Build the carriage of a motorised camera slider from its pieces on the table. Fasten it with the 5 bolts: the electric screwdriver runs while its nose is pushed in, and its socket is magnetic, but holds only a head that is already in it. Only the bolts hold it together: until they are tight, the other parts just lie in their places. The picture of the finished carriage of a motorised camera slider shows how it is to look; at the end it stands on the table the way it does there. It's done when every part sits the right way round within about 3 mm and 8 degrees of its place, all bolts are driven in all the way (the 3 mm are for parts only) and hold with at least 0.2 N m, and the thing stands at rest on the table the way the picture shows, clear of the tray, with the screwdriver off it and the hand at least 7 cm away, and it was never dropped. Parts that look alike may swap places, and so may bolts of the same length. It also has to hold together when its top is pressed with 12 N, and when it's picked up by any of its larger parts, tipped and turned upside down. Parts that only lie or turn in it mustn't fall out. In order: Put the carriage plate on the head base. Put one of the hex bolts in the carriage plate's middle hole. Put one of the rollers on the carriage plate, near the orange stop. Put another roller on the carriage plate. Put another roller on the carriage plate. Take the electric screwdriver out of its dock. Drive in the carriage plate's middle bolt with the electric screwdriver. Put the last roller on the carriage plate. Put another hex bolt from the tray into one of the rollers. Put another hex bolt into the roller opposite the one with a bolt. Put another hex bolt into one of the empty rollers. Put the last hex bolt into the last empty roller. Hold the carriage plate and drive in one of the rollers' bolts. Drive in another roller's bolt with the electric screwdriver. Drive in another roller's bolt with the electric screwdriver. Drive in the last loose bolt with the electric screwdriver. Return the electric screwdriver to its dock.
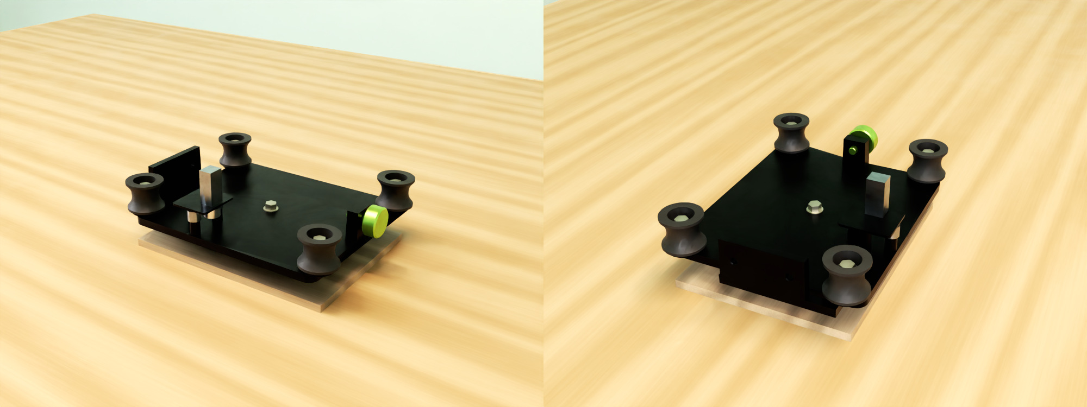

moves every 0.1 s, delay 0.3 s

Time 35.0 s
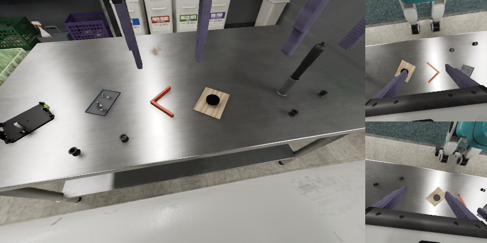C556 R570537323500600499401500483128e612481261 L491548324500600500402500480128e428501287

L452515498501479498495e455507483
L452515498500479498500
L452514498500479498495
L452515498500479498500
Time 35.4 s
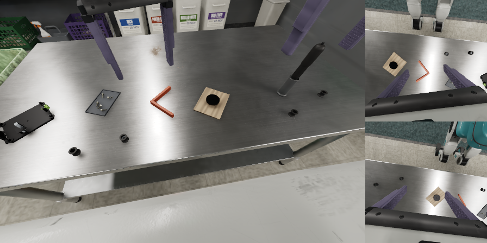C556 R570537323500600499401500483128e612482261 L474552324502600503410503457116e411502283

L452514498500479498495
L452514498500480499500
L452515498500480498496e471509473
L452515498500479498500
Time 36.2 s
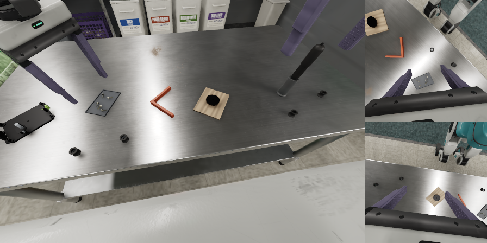C556 R570538323500600499401500483128e613482261 L432566323506600507454509412097e380512262

L451513499500479497495
L452513499500479497500
L452514499499479497495
L452514498499480497500e493506483
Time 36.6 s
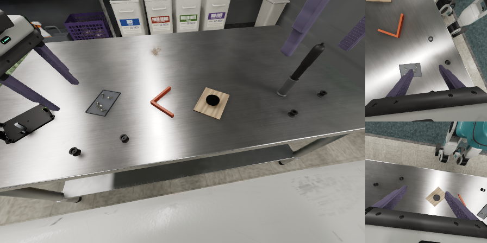C556 R570538323500600499401500483128e613482261 L411572322508599509485510402087e371518250

L452515498499480497495
L452515498500479497500
L451515498500479497496
L452515499500479497500
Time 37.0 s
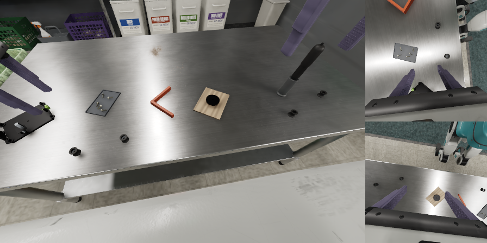C556 R570538323500600499401500483128e613482261 L390578322510599511517509402077e367522242

L453515499499480497495
L453515499499480497500
L455515499499480497500
L462517499499483497500
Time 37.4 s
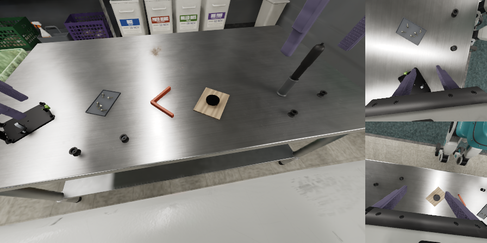C556 R570538323500600499401500483128e613482261 L369585321512598514547506412068e365526237

L470519499499487498500
L481518500500492500500
L491515500500497501503
L497509500
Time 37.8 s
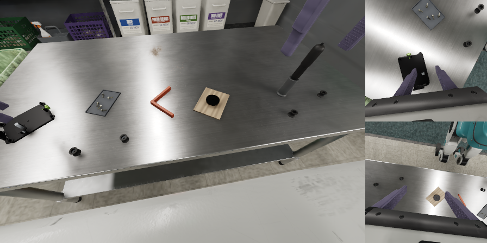C556 R570538323500600499401500483128e613482261 L349592321514598515570501429063e366528240

L500504500
L500501500500500500494
hold
hold
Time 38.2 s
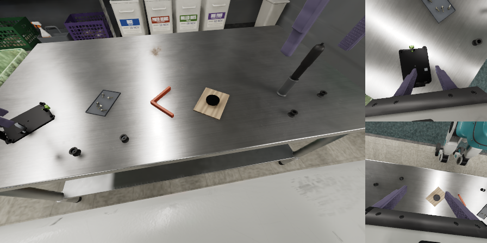C556 R570538323500600499401500483128e613482261 L344598321513598516575500434066e366530241

L501500500
hold
hold
hold
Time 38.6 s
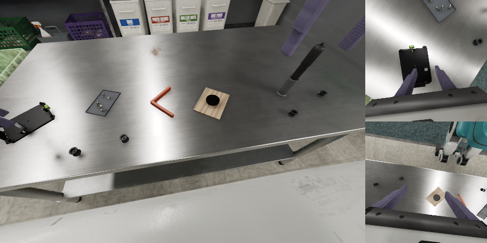C556 R570538323500600499401500483128e613482261 L344599321513598516575500434060e366530241

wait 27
L500501500500500500491
L499502500e500497500
Re500500500 L499504500500500500476
L499511501e500501501
Re499503500 L498517501
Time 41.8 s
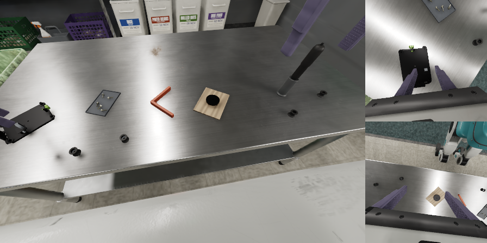C556 R570538323500600499401500483128e613482261 L344599321513598516575500434060e366530241

L499519501e500504501
L500521499
L500515500
L500513499
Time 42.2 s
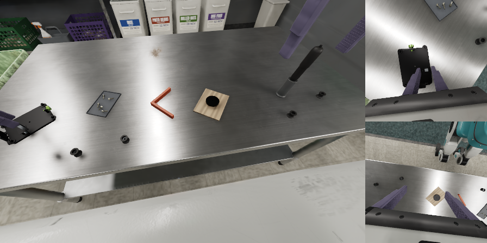C556 R570539323500600500401500483128e613483261 L344605321513598516575500434036e366533242

L500507500
hold
hold
L500500500500499500464
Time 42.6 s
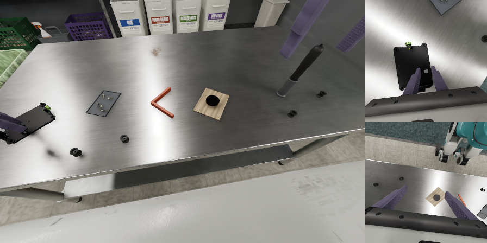C556 R570539323500600499401500483128e613482261 L343611321513598515575500434036e366534243

hold
hold
hold
hold
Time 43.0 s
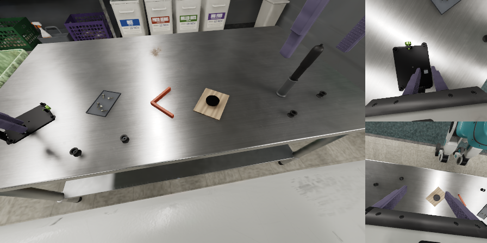C556 R570539323500600499401500483128e613482261 L343612321513598516576500435036e366534243

hold
hold
hold
hold
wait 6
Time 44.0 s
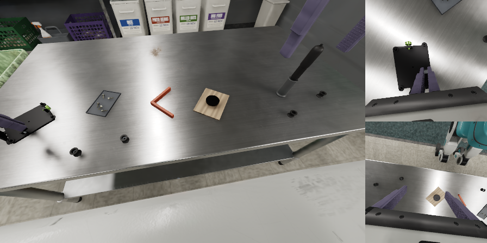C556 R570539323500600499401500483128e613482261 L343612321513598516576500435012e366534243

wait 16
L500498500
L500494500
L500487500
L500479501
L500469501
L499466501
L499471501
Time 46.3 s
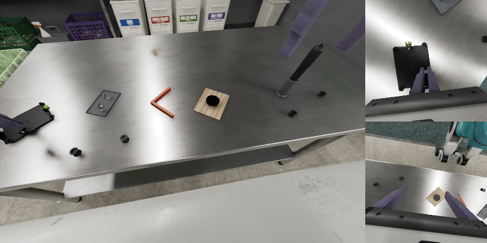C556 R570539323500600499401500483128e613482261 L344610320513598515576499435012e367534243

L500479500
L500488500
L500494500
hold
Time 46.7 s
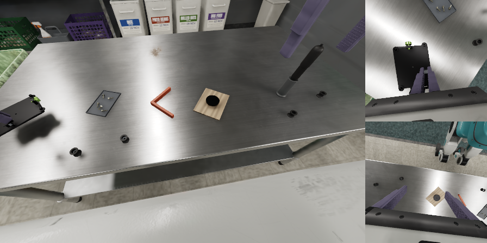C556 R570539323500600499401500483128e613482261 L343597321513598515576500435012e366529242

hold
hold
hold
L500499500502500501500
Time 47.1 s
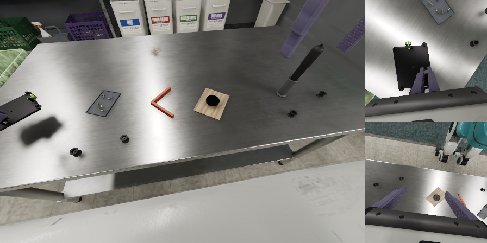C556 R570539323500600499401500483128e613482261 L343594321513598515576500435012e366529242

hold
hold
R501500499 L501498502500501500500 B500500496
R505500497500501500500 L505498508500502500500 B500500485
R513500492500503500500 L513498518500503500500 B500500469
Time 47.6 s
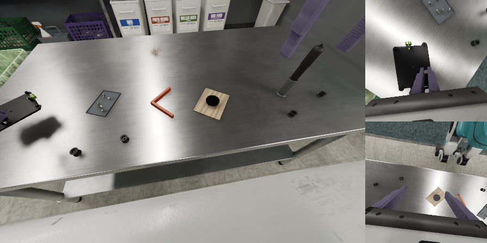C556 R570539323500600499401500483128e613482261 L343595321513598516576501435012e366529241

R520500487500505500500 L520498528501505501500 B500500454
R523501485500506500500 L525498533501507501500 B500500442
R521501485500506500500 L523498531501506501500 B500500435
R516500487500505500500 L518498524501504501500 B500500432
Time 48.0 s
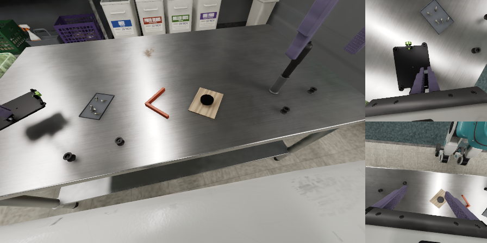C556 R579537319500600499401500488128e619482260 L353593328515598515573500431012e372528244

R510499492 L511498514501502501500 B500500433
B500500438
R497500502 L495499496501499500500 B500500447
R490500507499498500500 L487499486501497500500 B500500459
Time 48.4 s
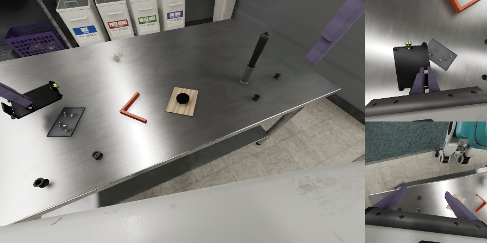C556 R583538314500600500400500496128e621489255 L359594342515598514567500425012e373529258

R484499511500495500500 L481499477501495500500 B500500474
R479500514500494499500 L476499469501494500500
R477500515500494500500 L475498466501494500500
R481500513500495500500 L479498472501495500500
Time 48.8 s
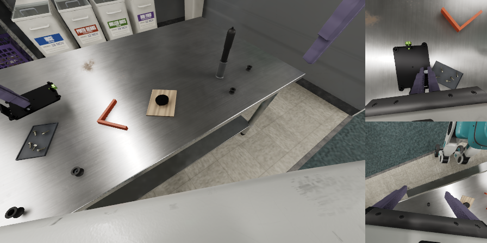C555 R581540318500600499400500491128e623489258 L355595334514598515571501429012e375530254

R490500508500497500500 L490498484
R496500503 L497498494500499500500
hold
hold
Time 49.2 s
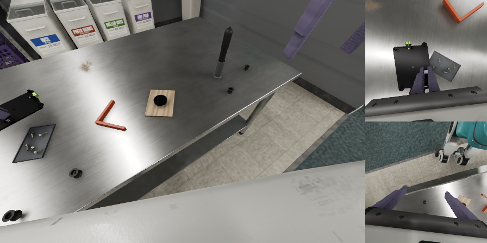C555 R572539325501600499402501482128e616484264 L345596320513598517577501436012e369531241

R500500500 L500499499
hold
hold
hold
hold
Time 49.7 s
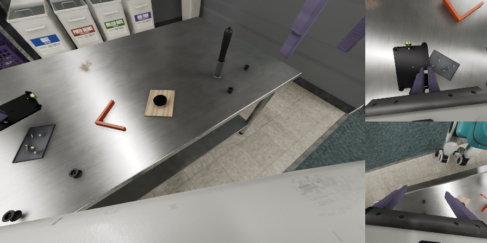C555 R571539325500600499402500482128e615483265 L345595319513598516577501436012e369531240

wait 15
L501498500
L502498500
L508499502501499500500
L516499505501497500500
L528499507500495500500
L538499510500494500500
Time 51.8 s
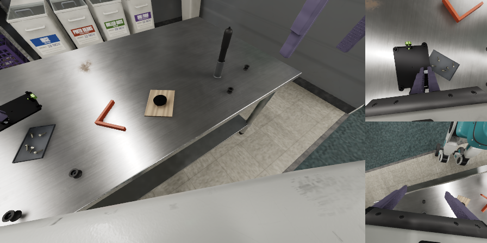C555 R571539325500600499402500482128e615483265 L345595319513598516577501436012e369531239

L545500512501493500500
L547500512501492500500
L548500512501492499500
L548499513501493499500
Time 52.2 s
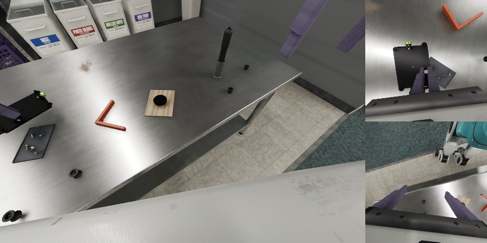C555 R571539325500600499402500482128e615483265 L356596322511598517581501442012e368531237

L548499513501493499500e505496514
Re500500500 L548500513500492500500
L548500513500492500500e507497520
L549499513501492500500
